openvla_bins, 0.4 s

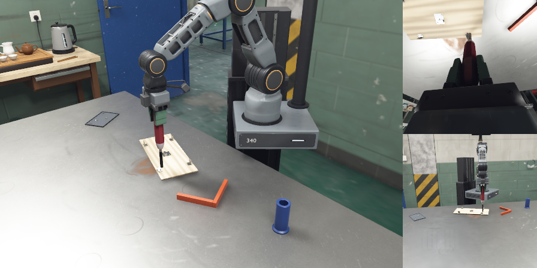R -142 -50 1168, 3 88 47, 52 39 -76, 28. Base. Camera 1477, -2 -88 -47

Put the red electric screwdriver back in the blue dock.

128 125 126 128 128 128 0 128 128 128
